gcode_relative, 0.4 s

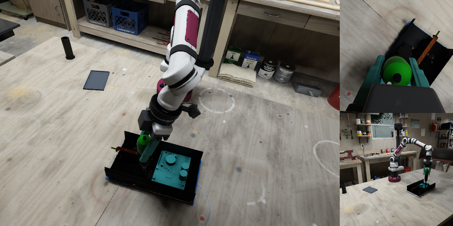R 481 71 964, 15 -27 -95, -81 -59 4, 37. Camera 760 214 1432, -67 -20 -72, -36 93 8

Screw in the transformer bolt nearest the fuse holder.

G91 G1 X0.5 Y-0.1 Z-3.8 A0.0 B0.0 C0.0 S20.3
